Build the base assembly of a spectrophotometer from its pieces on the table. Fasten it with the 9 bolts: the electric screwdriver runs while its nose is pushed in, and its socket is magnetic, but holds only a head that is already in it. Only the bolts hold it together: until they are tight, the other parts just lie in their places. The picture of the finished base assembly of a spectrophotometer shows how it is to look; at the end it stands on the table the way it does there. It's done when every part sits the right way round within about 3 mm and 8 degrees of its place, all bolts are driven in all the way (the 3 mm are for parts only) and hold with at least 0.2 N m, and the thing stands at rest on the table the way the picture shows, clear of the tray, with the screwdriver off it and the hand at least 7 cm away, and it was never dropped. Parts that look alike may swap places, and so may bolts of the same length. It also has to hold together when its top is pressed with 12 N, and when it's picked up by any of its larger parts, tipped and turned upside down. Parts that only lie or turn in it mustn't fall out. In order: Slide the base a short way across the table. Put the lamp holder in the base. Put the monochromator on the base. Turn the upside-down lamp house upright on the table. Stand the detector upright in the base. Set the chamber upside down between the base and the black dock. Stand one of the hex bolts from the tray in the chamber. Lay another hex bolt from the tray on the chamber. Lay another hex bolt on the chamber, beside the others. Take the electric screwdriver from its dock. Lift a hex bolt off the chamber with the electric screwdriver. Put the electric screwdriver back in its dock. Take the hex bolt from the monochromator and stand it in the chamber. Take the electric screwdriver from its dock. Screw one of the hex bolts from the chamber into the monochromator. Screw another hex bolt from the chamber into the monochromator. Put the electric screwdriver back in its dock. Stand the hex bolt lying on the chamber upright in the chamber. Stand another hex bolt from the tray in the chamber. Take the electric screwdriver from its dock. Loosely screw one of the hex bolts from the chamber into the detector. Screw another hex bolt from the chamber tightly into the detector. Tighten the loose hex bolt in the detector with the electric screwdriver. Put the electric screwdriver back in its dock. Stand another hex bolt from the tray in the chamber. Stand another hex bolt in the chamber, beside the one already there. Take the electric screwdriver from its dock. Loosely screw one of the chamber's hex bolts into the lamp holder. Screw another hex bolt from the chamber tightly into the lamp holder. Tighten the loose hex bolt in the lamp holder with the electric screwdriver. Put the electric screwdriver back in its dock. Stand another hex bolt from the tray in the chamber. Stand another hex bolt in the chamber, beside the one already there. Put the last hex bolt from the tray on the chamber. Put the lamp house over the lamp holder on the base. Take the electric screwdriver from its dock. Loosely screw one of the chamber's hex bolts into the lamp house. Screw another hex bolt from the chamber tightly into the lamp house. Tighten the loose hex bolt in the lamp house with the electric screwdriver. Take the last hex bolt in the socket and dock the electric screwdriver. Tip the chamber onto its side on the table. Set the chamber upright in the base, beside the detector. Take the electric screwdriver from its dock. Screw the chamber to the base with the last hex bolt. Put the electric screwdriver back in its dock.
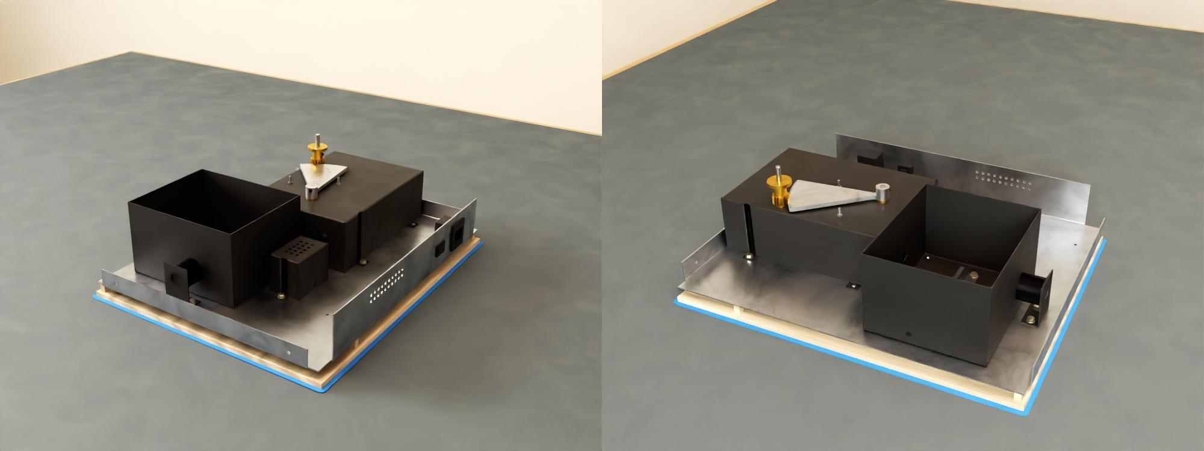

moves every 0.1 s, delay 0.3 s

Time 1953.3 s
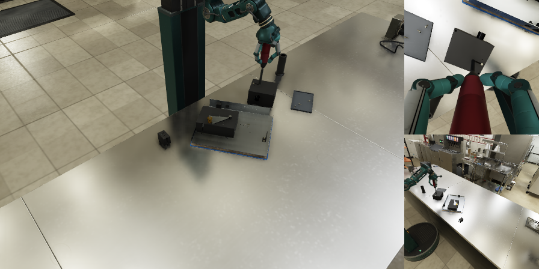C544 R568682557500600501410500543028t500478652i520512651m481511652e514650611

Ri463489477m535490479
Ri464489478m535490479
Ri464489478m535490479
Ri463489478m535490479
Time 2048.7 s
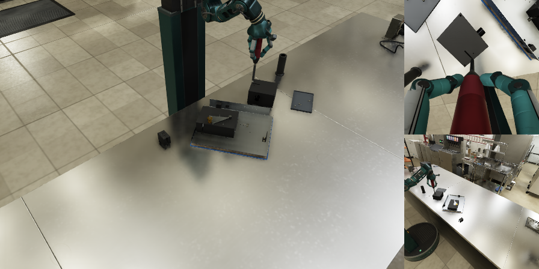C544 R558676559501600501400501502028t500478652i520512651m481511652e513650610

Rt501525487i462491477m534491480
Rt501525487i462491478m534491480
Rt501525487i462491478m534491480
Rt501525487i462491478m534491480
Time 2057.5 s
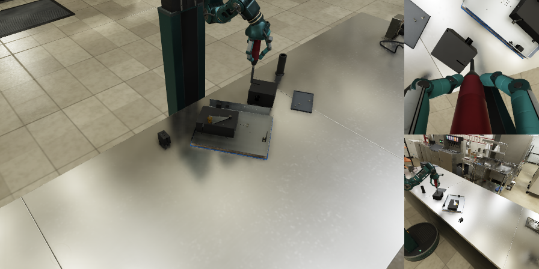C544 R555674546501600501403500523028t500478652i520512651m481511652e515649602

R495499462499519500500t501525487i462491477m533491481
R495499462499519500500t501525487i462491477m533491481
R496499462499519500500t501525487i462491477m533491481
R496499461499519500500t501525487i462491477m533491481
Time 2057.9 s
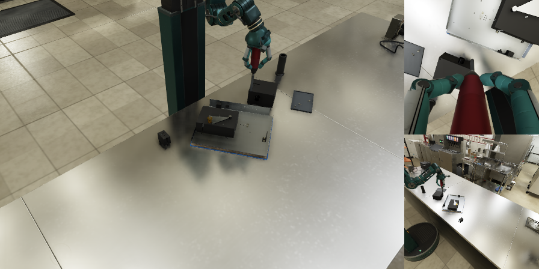C544 R553674529500600501413500549028t500478652i520512651m481511652e518646592

R496501461499519500500t501525487i462491477m533491481
R496503462499519500500t501525487i462491477m533491481
R497509469499516500500t501525487i462491477m533491481
R498518481499509500500t501525487i461491477m533491481
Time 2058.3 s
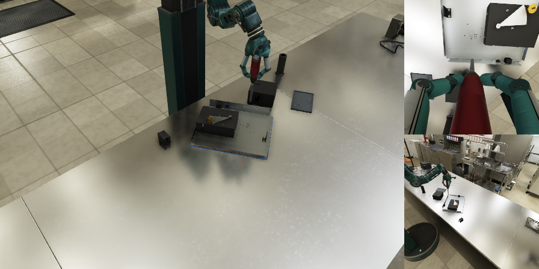C544 R551674512501600501431500572028t500478652i520512651m481511652e520642582

R499523492499504500500t501525487i461491477m533491481
R500520499t501525487i462491477m533491481
R500515502t501525487i462491477m533491481
R500512502t501525487i462491477m533491481
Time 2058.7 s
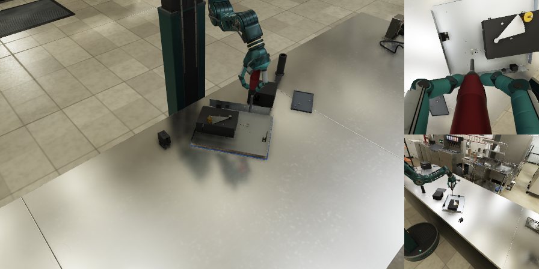C544 R550682503501600501443500582028t500478652i520512651m481511652e520640578

R500509501t501525487i462491477m533491481
R500504500t501525487i462491477m533491481
Rt501525487i462491477m533491481
Rt501525487i462491477m533491481
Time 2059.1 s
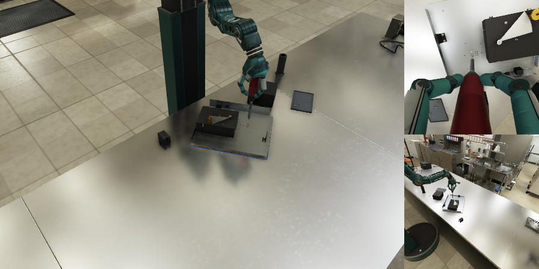C544 R550687503501600500443500582028t500478652i520512651m481511652e520641580

Rt501525487i462491477m533491481
Rt501525487i462491477m533491481
Rt501525487i462491477m533491481
Rt501525487i462491477m533491481
Rt501525487i462491477m533491481
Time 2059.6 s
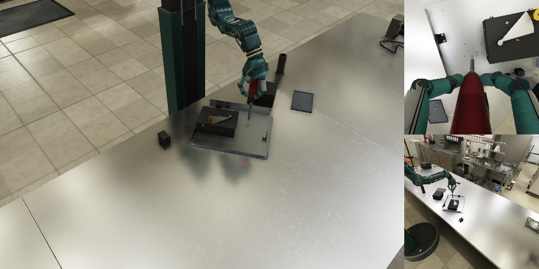C544 R550688503501600500443500582028t500478652i520512651m481511652e520641580

Rt501525487i462491477m533491481
Rt501525487i462491477m533491481
Rt501525487i462491477m533491481
Rt501525487i462491477m533491481
R500499500t501525487i462491477m533491481
Rt501525487i462491477m533491481
Rt501525487i462491477m533491481
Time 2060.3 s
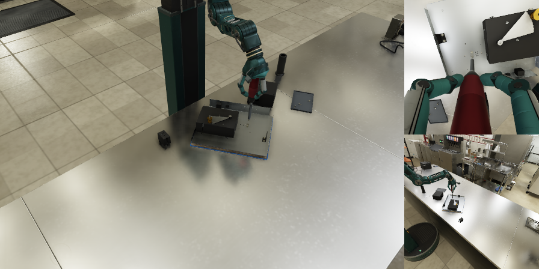C544 R550688503501600500443500582028t500478652i520512651m481511652e520641580

Rt501525487i462491477m533491481
Rt501525487i462491477m533491481
Rt501525487i462491477m533491481
Rt501525487i462491477m533491481
Rt501525487i462491477m533491481
Rt501525487i462491477m533491481
Rt501525487i462491477m533491481
Rt501525487i462491477m533491481
Rt501525487i462490477m533491481
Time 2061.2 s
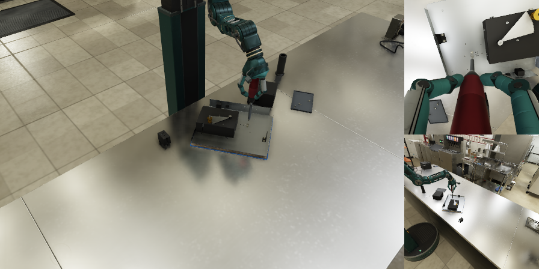C544 R550688503501600500443500582028t500478652i520512651m481511652e520641580

Rt501525487i462490477m533491481
Rt501525487i462491477m533491481
Rt501525487i462491477m533491481
Rt501525487i462491477m533491481
Rt501525487i462490477m533491481
Rt501525487i462490477m533491481
Rt501525487i462491477m533491481
Rt501525487i462491477m533491481
Rt501525487i462491477m533491481
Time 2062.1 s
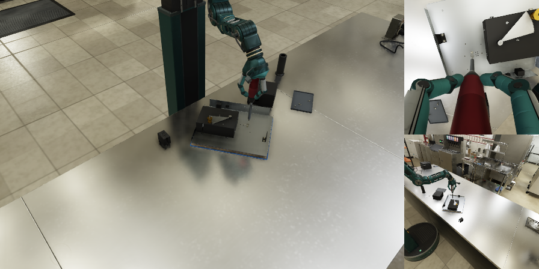C544 R550688503501600500443500582028t500478652i520512651m481511652e520641580

Rt501525487i462490477m533491481
Rt501525487i462490477m533491481
Rt501525487i462490477m533491481
Rt501525487i462491477m533491481
Rt501525487i462491477m533491481
Rt501525487i462490477m533491481
Rt501525487i462490477m533491481
Rt501525487i462490477m533491481
Rt501525487i462491477m533491481
Rt501525487i462491477m533491481
Rt501525487i462490477m533491481
Rt501525487i462490477m533491481
Rt501525487i462490477m533491481
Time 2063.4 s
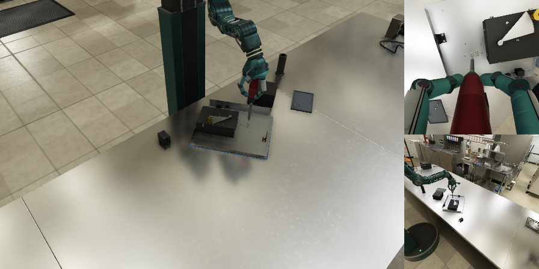C544 R550688503501600500443500582028t500478652i520512651m481511652e520641580

Rt501525487i462490477m533491481
Rt501525487i462490477m533491481
Rt501525487i462490477m533491481
Rt501525487i462490477m533491481
Rt501525487i462490477m533491481
Rt501525487i462490477m533491481
Rt501525487i462490477m533491481
Rt501525487i462490477m533491481
Rt501525487i462490477m533491481
Rt501525487i462490477m533491481
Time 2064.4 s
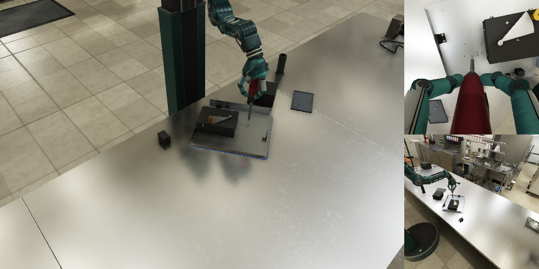C544 R550688503501600500443500582028t500478652i520512651m481511652e520641580

Rt501525487i462490477m533491481
Rt501525487i462490477m533491481
Rt501525487i462490477m533491481
Rt501525487i462490477m533491481
Rt501525487i462490477m533491481
Rt501525487i462490477m533491481
Rt501525487i462490477m533491481
Rt501525487i462490477m533491481
Rt501525487i462490477m533491481
Rt501525487i462490477m533491481
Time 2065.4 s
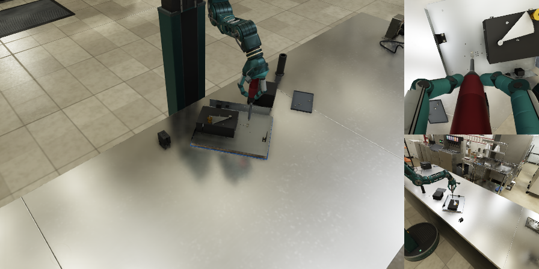C544 R550688503501600500443500582028t500478652i520512651m481511652e520641580

Rt501525487i462490477m533491481
Rt501525487i462490477m533491481
Rt501525487i462490477m533491481
Rt501525487i462490477m533491481
Rt501525487i462490477m533491481
Rt501525487i462490477m533491481
Rt501525487i462490477m533491481
Rt501525487i462490477m533491481
Rt501525487i462490477m533491481
Rt501525487i462490477m533491481
Rt501525487i462490477m533491481
Rt501525487i462490477m533491481
Rt501525487i462490477m533491481
Rt501525487i462490477m533491481
Rt501525487i462490477m533491481
Rt501525487i462490477m533491481
Rt501525487i462490477m533491481
Rt501525487i462490477m533491481
Rt501525487i462490477m533491481
Rt501525487i462490477m533491481
Rt501525487i462490477m533491481
Rt501525487i462490477m533491481
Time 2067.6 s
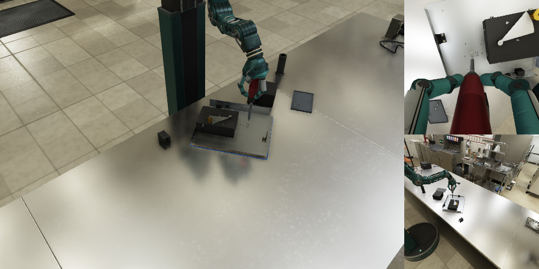C544 R550688503501600500443500582028t500478652i520512651m481511652e520641580

Rt501525487i462490477m533491481
Rt501525487i462490477m533491481
Rt501525487i462490477m533491481
Rt501525487i462490477m533491481
Rt501525487i462490477m533491481
Rt501525487i462490477m533491481
Rt501525486i462490476m533491481
Rt501525486i462490476m533491481
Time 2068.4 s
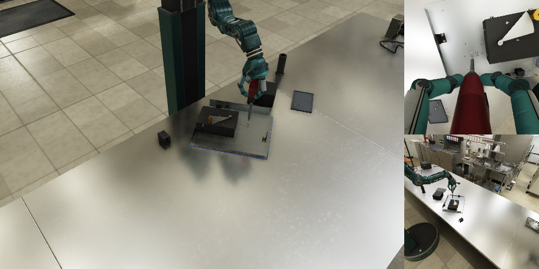C544 R550688503501600500443500582028t500478652i520512651m481511652e520641580

Rt501525487i462490477m533491481
Rt501525487i462490477m533491481
Rt501525487i462490477m533491481
Rt501525486i462490476m533491481
Rt501525486i462490476m533491481
Rt501525487i462490477m533491481
Rt501525487i462490477m533491481
Rt501525487i462490477m533491481
Rt501525486i462490476m533491481
Rt501525486i462490476m533491481
Rt501525487i462490477m533491482
Rt501525487i462490477m533491481
Rt501525487i462490477m533491481
Rt501525487i462490476m533491481
Rt501525487i462490476m533491481
Rt501525487i462490477m533491481
Rt501525487i462490477m533491481
Rt501525487i462490477m533491481
Rt501525487i462490476m533491481
Rt501525487i462490476m533491481
Rt501525487i462490477m533491481
Rt501525487i462490477m533491481
Rt501525487i462490477m533491481
Rt501525487i462490476m533491481
Rt501525487i462490476m533491481
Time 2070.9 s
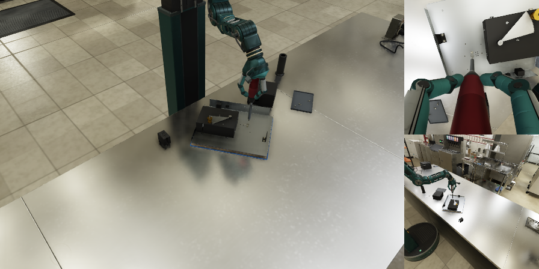C544 R550688503501600500443500582028t500478652i520512651m481511652e520641580

Rt501525487i462490477m533491481
Rt501525487i462490477m533491481
Rt501525487i462490477m533491481
Rt501525487i462490476m533491481
Rt501525487i462490476m533491481
Rt501525487i462490477m533491481
Rt501525487i462490477m533491481
Rt501525487i462490477m533491481
Rt501525487i462490476m533491481
Rt501525487i462490476m533491481
Rt501525487i462490477m533491481
Rt501525487i462490477m533491481
Rt501525487i462490477m533491481
Rt501525487i462490476m533491481
Rt501525487i462490476m533491481
Rt501525487i462490476m533491481
Rt501525487i462490477m533491481
Rt501525487i462490477m533491481
Rt501525487i462490477m533491481
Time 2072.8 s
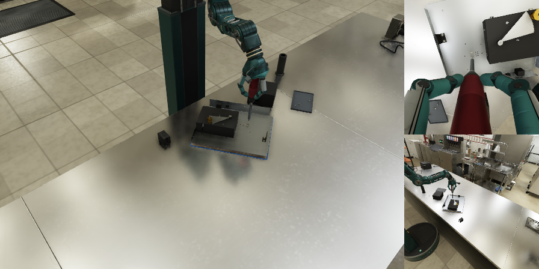C544 R550688503501600500443500582028t500478652i520512651m481511652e520641580

Rt501525487i462490476m533491481
Rt501525487i462490476m533491481
Rt501525487i462490476m533491481
Rt501525487i462490477m533491481
R500500502t501525487i462490477m533491481
R500504506500500499500t501525487i462490476m533491481
R500508508499500499500t501525487i462490476m533491481
R499508507t501525487i462490476m533491481
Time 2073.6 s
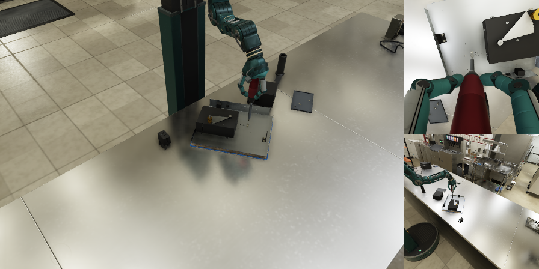C544 R550688503501600500443500582028t500478652i520512651m481511652e520641580

R500506504t501525487i462490477m533491481
R500505501t501525487i462490477m533491481
R500503500t501525487i462490476m533491481
R500501500t501525487i462490476m533491481
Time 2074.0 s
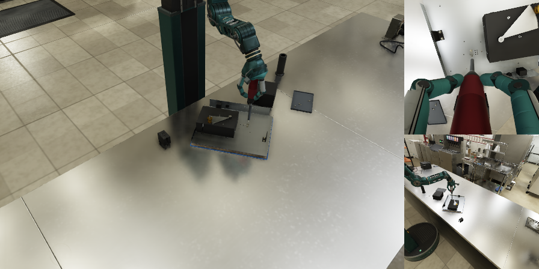C544 R550692506502600499443501582028t500478652i520512651m481511652e519643583

Rt501525487i462490476m533491481
Rt501525487i462490477m533491481
Rt501525487i462490477m533491481
Rt501525487i462490476m533491481
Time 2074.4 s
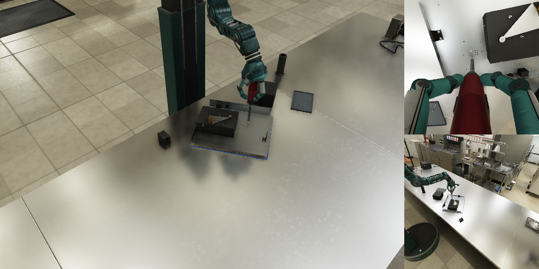C544 R550693506502600500443501582028t500478652i520512651m481511652e519643583

Rt501525487i462490476m533491481
Rt501525487i462490476m533491481
Rt501525487i462490477m533491481
R500499500t501525487i462490477m533491481
R500500500t501525487i462490476m533491481
R500501500t501525487i462490476m533491481
R500502500t501525487i462490476m533491481
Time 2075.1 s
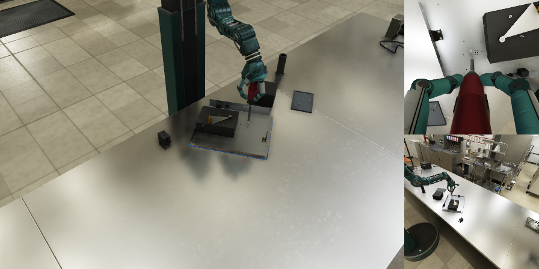C544 R550693506502600500443501582028t500478652i520512651m481511652e519643583

Rt501525487i462490477m533491481
Rt501525487i462490477m533491481
Rt501525487i462490477m533491481
Rt501525487i462490477m533491481
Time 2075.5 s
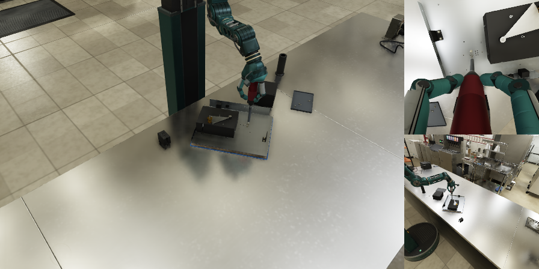C544 R550694505502600499443502582028t500478652i520512651m481511652e519643583

Rt501525487i462490477m533491481
Rt501525487i462490477m533491481
Rt501525487i462490477m533491481
Rt501525487i462490477m533491481
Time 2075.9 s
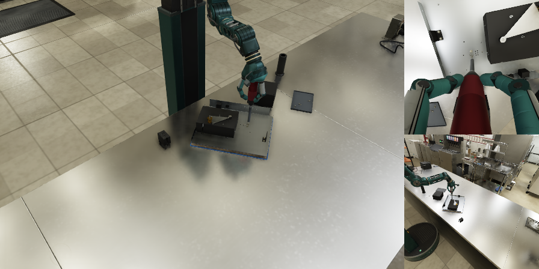C544 R550694506502600499443501582028t500478652i520512651m481511652e519643583

R500498500t502525487i462490477m533491481
R499497500t502525487i462490477m533491481
R500499499t502525487i462490477m533491481
R500500499t502525487i462490477m533491481
R500500500t502525487i462490477m533491481
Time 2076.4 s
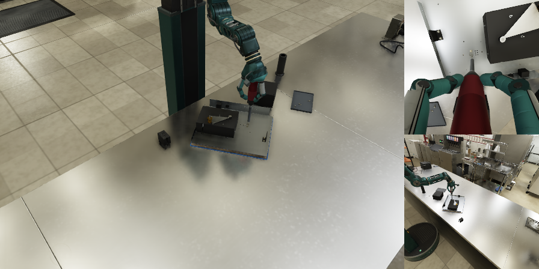C544 R550694506502600500443501582028t500478652i520512651m481511652e519643583

Rt502525487i462490477m533491481
Rt502525487i462490477m533491481
Rt502525487i462490477m533491481
Rt502525487i462490477m533491481
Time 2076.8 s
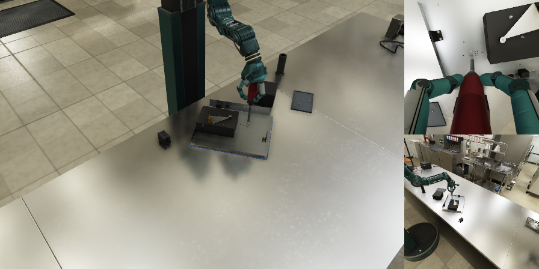C544 R550694505502600499443501582028t500478652i520512651m481511652e519643583

Rt502525487i462490477m533491481
Rt502525487i462490477m533491481
Rt502525487i462490477m533491481
Rt502525487i462490477m533491481
Rt502525487i462490477m533491481
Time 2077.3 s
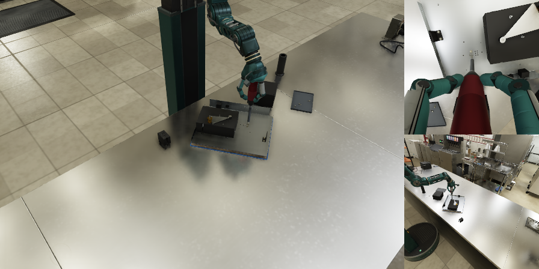C544 R550694505502600499443501582028t500478652i520512651m481511652e519643583

Rt502525487i462490477m533491481
Rt502525487i462490477m533491481
Rt502525487i462490477m533491481
Rt502525487i462490477m533491481
Rt502525487i462490477m533491481
Rt502525487i462490477m533491481
Rt502525487i462490477m533491481
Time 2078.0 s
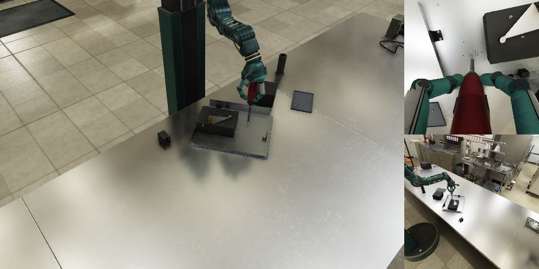C544 R550694506502600499443501582028t500478652i520512651m481511652e519643583

Rt502525487i462490477m533491481
Rt502525487i462490477m533491481
Rt502525487i462490477m533491481
Rt502525487i462490477m533491481
Rt502525487i462490477m533491481
Rt502525487i462490477m533491481
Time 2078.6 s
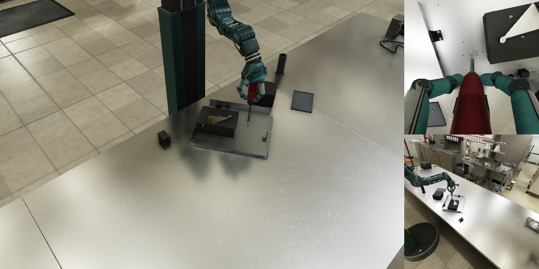C544 R550694506502600499443501582028t500478652i520512651m481511652e519643583

Rt502525487i462490477m533491481
Rt502525487i462490477m533491481
Rt502525487i462490477m533491481
Rt502525487i462490477m533491481
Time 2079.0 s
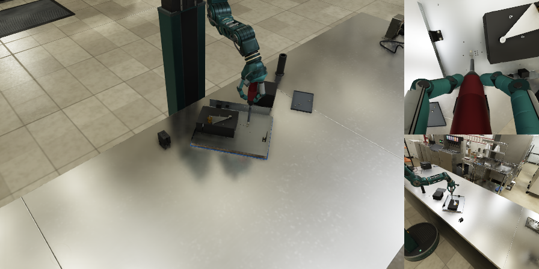C544 R550694506502600499443501582028t500478652i520512651m481511652e519643583

Rt502525487i462490477m533491481
Rt502525487i462490477m533491481
Rt502525487i462490477m533491481
Rt502525487i462490477m533491481
Rt502525487i462490477m533491481
Rt502525487i462490477m533491481
Rt502525487i462490477m533491481
Rt502525487i462490477m533491481
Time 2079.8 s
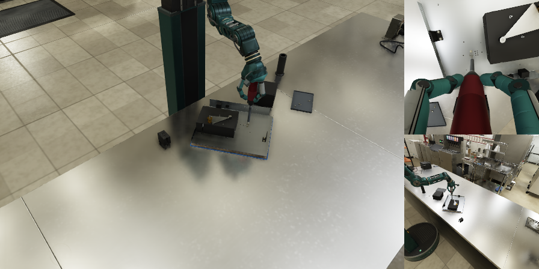C544 R550694506502600499443501582028t500478652i520512651m481511652e519643583

Rt502525487i462490477m533491481
Rt502525487i462490477m533492481
Rt502525487i462490477m533492481
Rt502525487i462490477m533492481
Rt502525487i462490477m533491481
Rt502525487i462490477m533492481
Rt502525487i462490477m533492481
Rt502525487i462490477m533492481
Rt502525487i462490477m533492481
Rt502524487i462490477m533492481
Rt502524487i462490477m533492481
Rt502525487i462490477m533492481
Rt502525487i462490477m533492481
Rt502525487i462490477m533492481
Rt502524487i462490477m533492481
Rt502524487i462490477m533492481
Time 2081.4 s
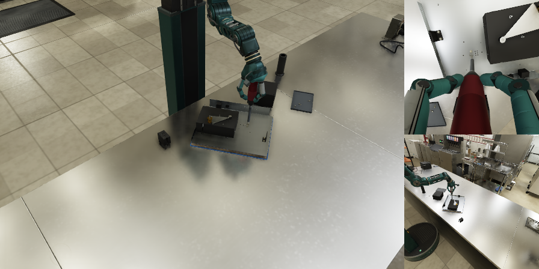C544 R550694506502600499443501582028t500478652i520512651m481511652e519643583

Rt502525487i462490477m533492481
Rt502525487i462490477m533492481
Rt502525487i462490477m533492481
Rt502524487i462490477m533492481
Rt502524487i462490477m533492481
Rt502525487i462490477m533492481
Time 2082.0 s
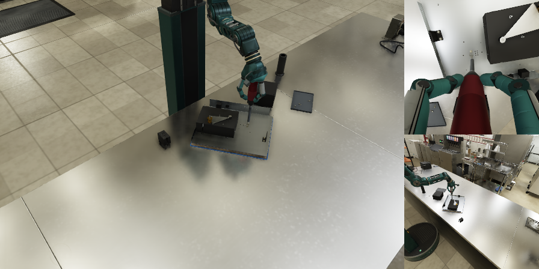C544 R550694506502600499443501582028t500478652i520512651m481511652e519643583

Rt502525487i462490477m532492481
Rt502525487i462490477m533492481
Rt502524487i462490477m533492481
Rt502524487i462490477m532492481
R500499500t502525487i462490477m532492481
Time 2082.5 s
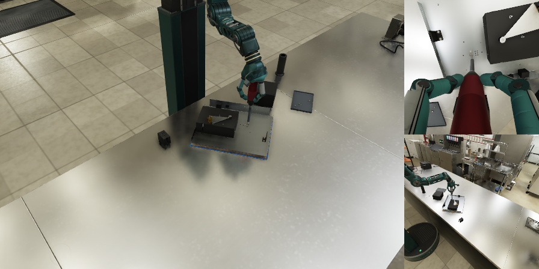C544 R550694506502600499443501582028t500478652i520512651m481511652e519643583

R500496500t502525487i462490477m532492481
R500493499t502525487i462490476m532492481
R499493497t502525487i462490477m532492482
R499496495t502525487i462490477m532492482
R499500495t502525487i462490477m532492482
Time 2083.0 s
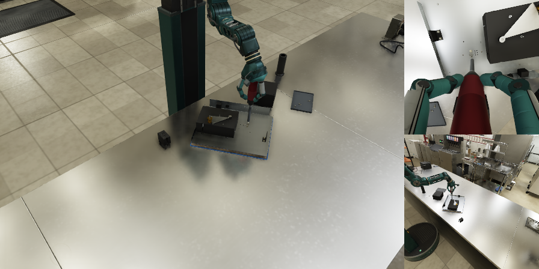C544 R550693506502600500443501582028t500478652i520512651m481511652e519643583

R499501496t502525487i462490476m532492481
Rt502525487i462490476m532492481
Rt502525487i462490477m532492482
Rt502525487i462490477m532492482
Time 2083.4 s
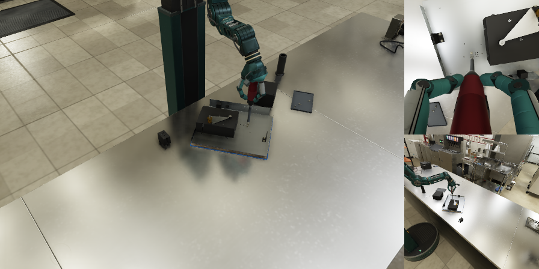C544 R549693504502600500443501582028t500478652i520512651m481511652e519642581

Rt502525487i462490477m532492482
Rt502525487i462490476m532492481
R500499500t502525487i462490476m532492481
Rt502525487i462490477m532492482
Rt502525487i462490477m532492482
R500499501t502525487i462490477m532492482
R500501501t502525487i462490477m532492482
R501502501t502525487i462490476m532492481
R500502501t502525487i462490476m532492481
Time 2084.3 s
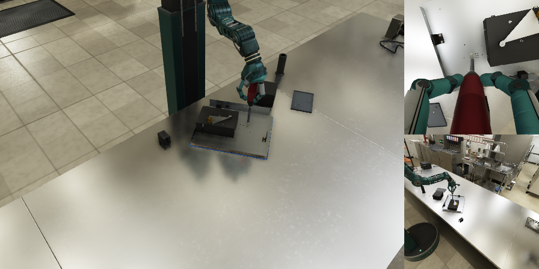C544 R549693503502600499443501582028t500478652i520512651m481511652e519642581

Rt502525487i462490477m532492482
Rt502525487i462490477m532492482
Rt502525487i462490477m532492482
Rt502525487i462490477m532492482
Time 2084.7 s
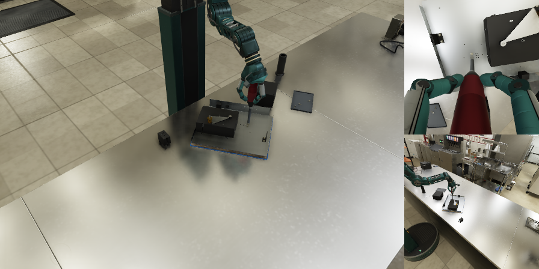C544 R549694504502600500443501582028t500478652i520512651m481511652e519642582

Rt502525487i462490476m532492481
Rt502525487i462490476m532492481
Rt502525487i462490477m532492482
Rt502525487i462490477m532492482
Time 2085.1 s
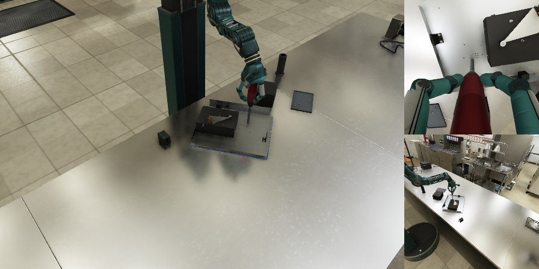C544 R549694504502600499443501582028t500478652i520512651m481511652e519642582

Rt502525487i462490477m532492482
Rt502525487i462490477m532492482
Rt502525487i462490477m532492482
Rt502525487i462490476m532492481
Rt502524487i462490476m532492481
Rt502525487i462490477m532492482
Rt502525487i462490477m532492482
Rt502525487i462490477m532492482
Rt502525487i462490477m532492482
Rt502525487i462490477m532492482
Rt502524487i462490477m532492482
Rt502524487i462490477m532492482
Rt502525487i462490476m532492481
Rt502525487i462490476m532492481
Rt502525487i462490477m532492482
Rt502525487i462490477m532492482
Rt502525487i462490477m532492482
Rt502524487i462490477m532492482
Rt502524487i462490477m532492482
Rt502525487i462490476m532492481
Rt502525487i462490476m532492481
Rt502525487i462490477m532492482
Rt502525487i462490477m532492482
Rt502525487i462490477m532492482
Rt502524487i462490477m532492482
Rt502524487i462490477m532492482
Rt502525487i462490476m532492481
Rt502525487i462489476m532492481
Rt502525487i462490477m532492482
Rt502525487i462490477m532492482
Rt502525487i462490477m532492482
Rt502524487i462490477m532492482
Rt502524487i462490477m532492482
Rt502525487i462490476m532492481
Rt502525487i462489476m532492481
Rt502525487i462490477m532492482
Rt502525487i462490477m532492482
Rt502525487i462490477m532492482
Rt502524487i462490477m532492482
Rt502524487i462490477m532492482
Rt502525487i462489476m532492481
Rt502525487i462489476m532492481
Rt502525487i462490477m532492482
Rt502525487i462490477m532492482
Rt502525487i462490477m532492482
Rt502524487i462490477m532492482
Rt502524487i462490477m532492482
Rt502525487i462489476m532492481
Rt502525487i462489476m532492481
Rt502525487i462490477m532492482
Rt502525487i462490477m532492482
Rt502525487i462490477m532492482
Rt502524487i462489477m532492482
Rt502524487i462489477m532492482
Rt502525487i462489477m532492482
Rt502525487i462489476m532492481
Rt502525487i462490477m532492482
Rt502525487i462490477m532492482
Rt502525487i462490477m532492482
Rt502524487i462489477m532492482
Rt502524487i462489477m532492482
Rt502525487i462489477m532492482
Rt502525487i462489476m532492481
Rt502525487i462489477m532492482
Rt502525487i462490477m532492482
Rt502525487i462490477m532492482
Rt502524487i462489477m532492482
Rt502524487i462489477m532492482
Rt502525487i462489477m532492482
Rt502525487i462489476m532492482
Rt502525487i462489477m532492482
Rt502524487i462490477m532492482
Rt502524487i462490477m532492482
Rt502525487i462489477m532492482
R499498500t502525487i462489476m532492482
Rt502525487i462489476m532492482
R499499500t502525487i462489477m532492482
Rt502524487i462490477m532492482
Rt502524487i462490477m532492482
Rt502525487i462489477m532492482
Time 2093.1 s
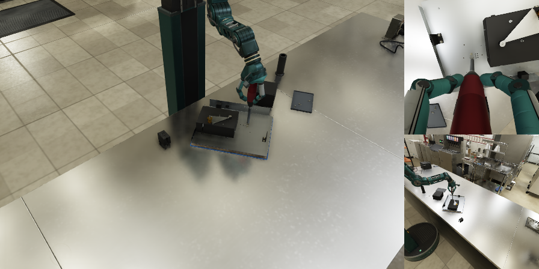C544 R549694504502600499443501582028t500478652i520512651m481511652e519642582

Rt502525487i462489476m532492482
Rt502525487i462489476m532492482
Rt502524487i462489477m532492482
Rt502524487i462490477m532492482
